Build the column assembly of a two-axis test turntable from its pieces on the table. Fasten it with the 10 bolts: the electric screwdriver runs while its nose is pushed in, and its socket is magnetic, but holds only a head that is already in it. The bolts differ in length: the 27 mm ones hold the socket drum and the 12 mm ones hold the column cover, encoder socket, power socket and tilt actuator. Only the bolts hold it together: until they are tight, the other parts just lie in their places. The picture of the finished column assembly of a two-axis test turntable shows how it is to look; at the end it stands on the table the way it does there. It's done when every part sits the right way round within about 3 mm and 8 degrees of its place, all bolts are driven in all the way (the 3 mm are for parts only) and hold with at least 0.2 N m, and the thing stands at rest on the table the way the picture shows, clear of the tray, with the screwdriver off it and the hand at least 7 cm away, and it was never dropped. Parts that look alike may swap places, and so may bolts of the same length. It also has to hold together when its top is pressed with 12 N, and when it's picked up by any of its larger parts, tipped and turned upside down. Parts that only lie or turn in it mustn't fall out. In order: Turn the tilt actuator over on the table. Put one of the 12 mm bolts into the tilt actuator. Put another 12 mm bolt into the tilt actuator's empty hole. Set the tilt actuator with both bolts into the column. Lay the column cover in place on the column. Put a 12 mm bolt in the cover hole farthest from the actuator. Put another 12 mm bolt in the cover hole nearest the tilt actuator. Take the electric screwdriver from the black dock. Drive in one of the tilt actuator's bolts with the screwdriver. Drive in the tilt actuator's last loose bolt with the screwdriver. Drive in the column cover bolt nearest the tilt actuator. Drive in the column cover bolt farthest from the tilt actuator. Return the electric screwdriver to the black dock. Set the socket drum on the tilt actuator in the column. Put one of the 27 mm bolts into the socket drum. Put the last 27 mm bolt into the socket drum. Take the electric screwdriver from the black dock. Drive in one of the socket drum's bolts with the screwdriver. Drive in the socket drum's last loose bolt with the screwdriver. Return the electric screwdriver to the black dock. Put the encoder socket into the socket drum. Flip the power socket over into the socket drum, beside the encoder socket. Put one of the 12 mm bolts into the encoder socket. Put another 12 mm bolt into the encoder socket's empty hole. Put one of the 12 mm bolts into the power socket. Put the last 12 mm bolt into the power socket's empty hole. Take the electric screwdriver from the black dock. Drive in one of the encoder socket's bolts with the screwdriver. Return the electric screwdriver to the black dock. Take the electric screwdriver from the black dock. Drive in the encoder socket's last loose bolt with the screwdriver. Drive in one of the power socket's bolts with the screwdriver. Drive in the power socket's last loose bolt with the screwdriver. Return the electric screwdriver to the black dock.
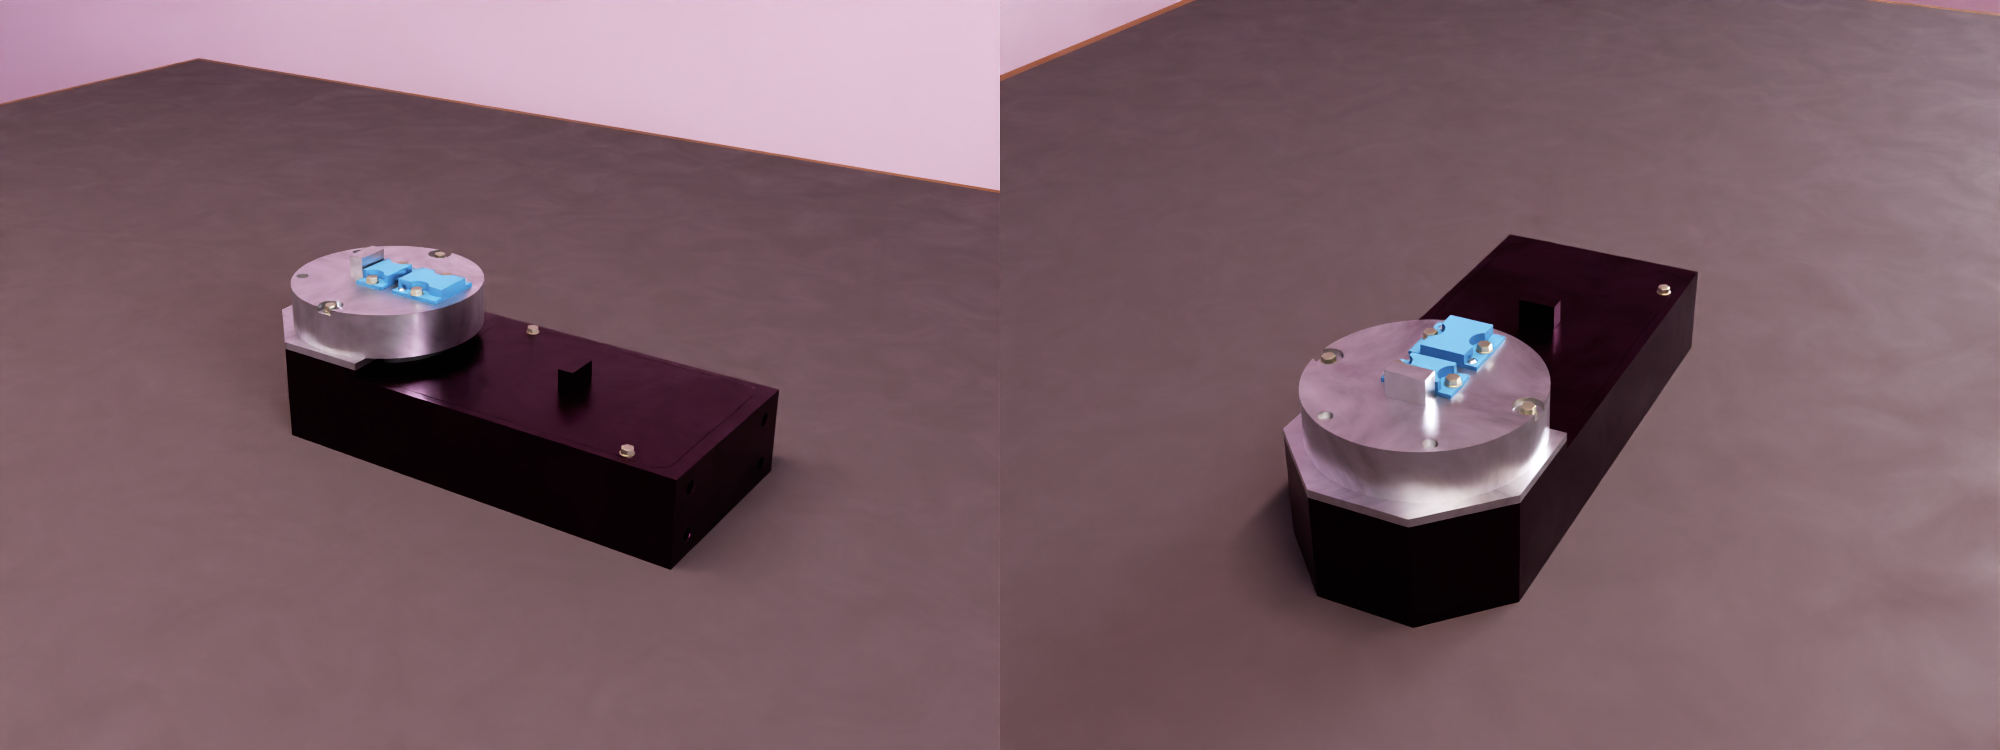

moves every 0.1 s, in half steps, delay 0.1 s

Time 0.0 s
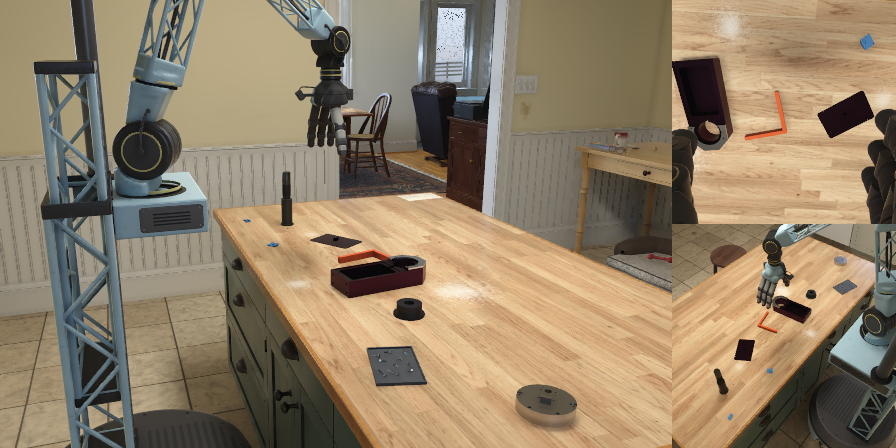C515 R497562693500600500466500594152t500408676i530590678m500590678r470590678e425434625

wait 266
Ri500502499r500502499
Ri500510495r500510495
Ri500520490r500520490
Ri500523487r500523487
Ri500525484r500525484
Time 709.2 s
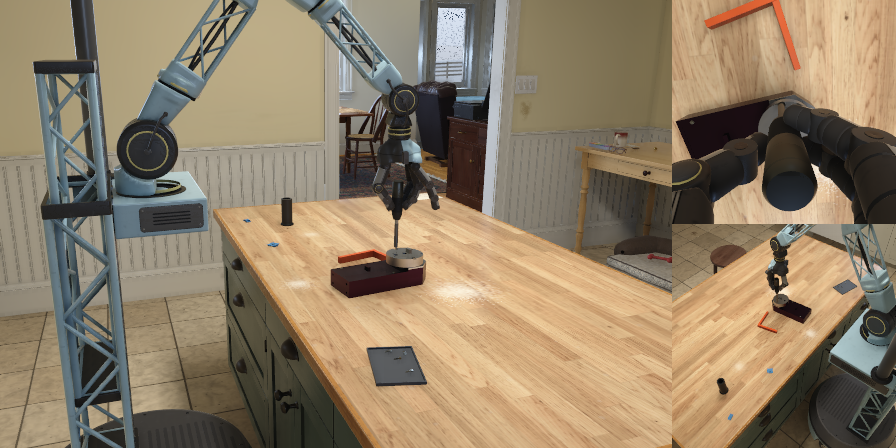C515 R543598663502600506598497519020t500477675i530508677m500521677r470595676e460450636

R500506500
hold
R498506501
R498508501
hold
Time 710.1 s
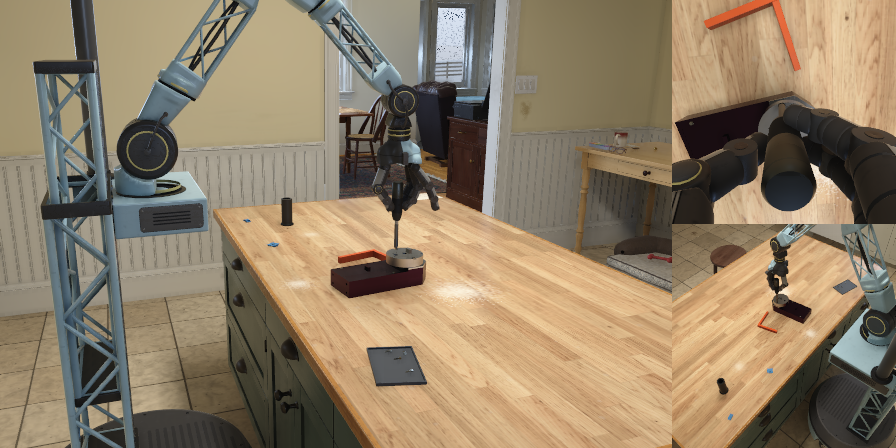C515 R543598663502600506598497519020t500477675i530508677m500521677r470595676e460451636

hold
hold
R500508500m500479491
hold
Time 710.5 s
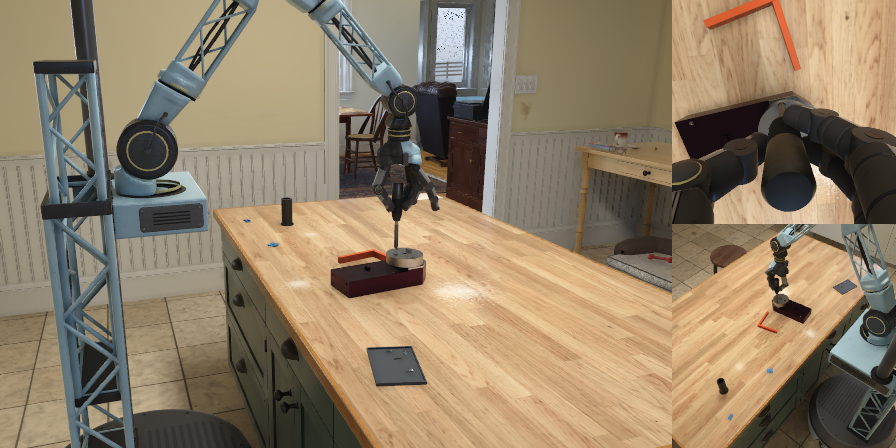C515 R543598663502600507598497519020t500477675i530508677m500521677r470595676e460451636

hold
hold
hold
R498508501i500494498
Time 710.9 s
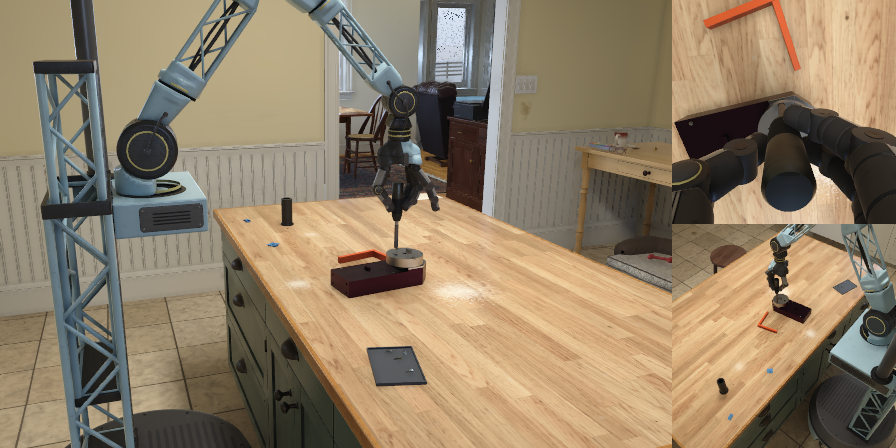C515 R543599663502600507598497519020t500477675i530508677m500521677r470595676e460451636

hold
hold
R499508498
hold
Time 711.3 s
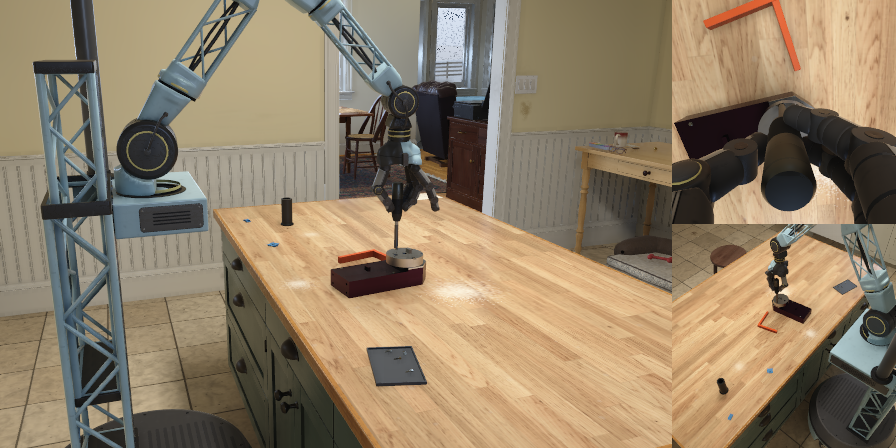C515 R543599663502600507598497519020t500477675i530508677m500521677r470595676e460451636

hold
R500508500
hold
hold
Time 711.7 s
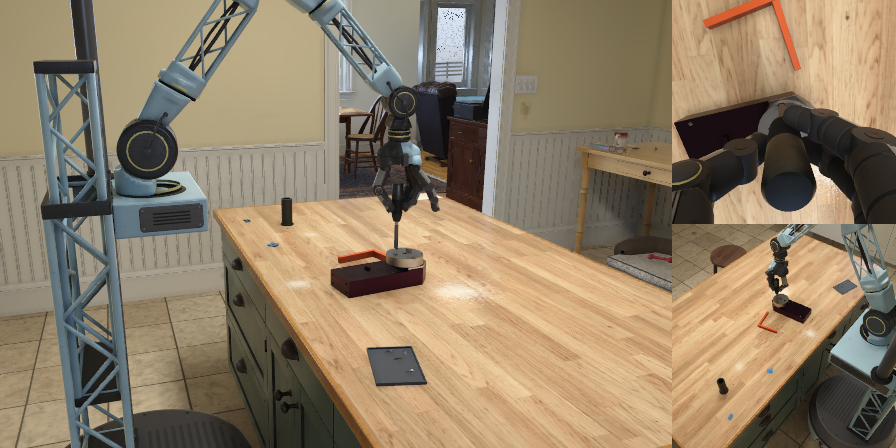C515 R543599663502600507598497519020t500477675i530508677m500521677r470595676e461451636

hold
hold
R498508501
hold
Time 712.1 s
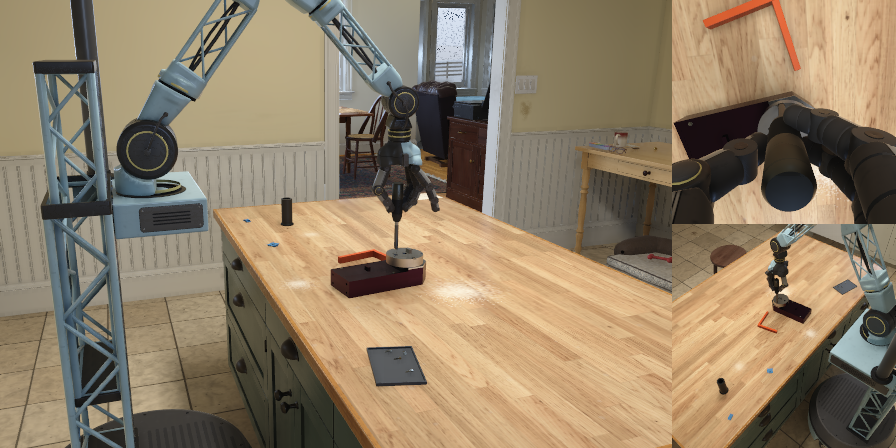C515 R543599663502600507598497519020t500477675i530508677m500521677r470595676e461451636

R499508498
R499508498
hold
hold
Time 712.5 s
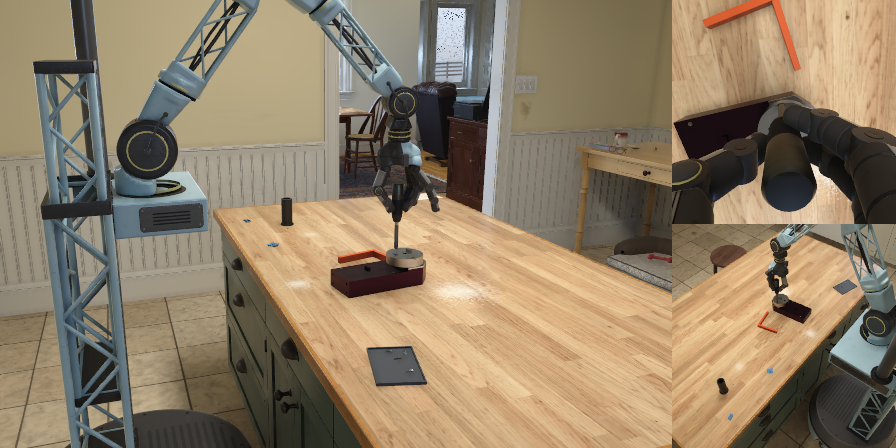C515 R543599663502600507598497519020t500477675i530508677m500521677r470595676e461451636

hold
R500508500
hold
hold
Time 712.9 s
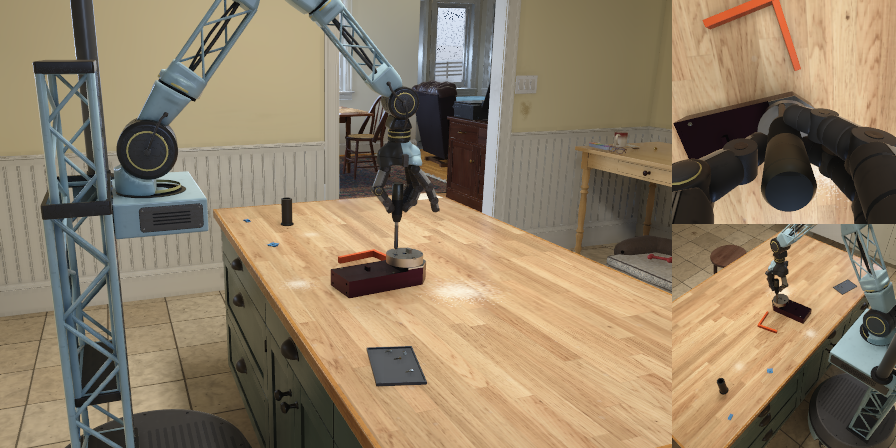C515 R543599663502600507598497519020t500477675i530508677m500521677r470595676e461451636

R497508499
Rt500519492
hold
R500508500
